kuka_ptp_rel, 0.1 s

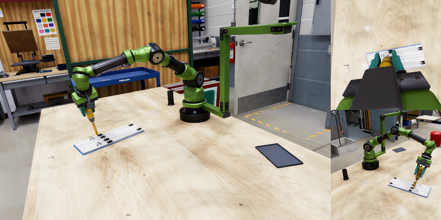R joints -24 54 -32 55 -37 95 50, 549 -29 154, -3 -55 -84, -96 -22 17, 34. Camera 621 1013 473, -38 -86 -33, -90 43 -8

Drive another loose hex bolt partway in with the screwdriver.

PTP_REL {A1 -0.21, A2 -2.66, A3 0.60, A4 4.06, A5 2.09, A6 -4.64, A7 2.39}
GRIP(0.0)
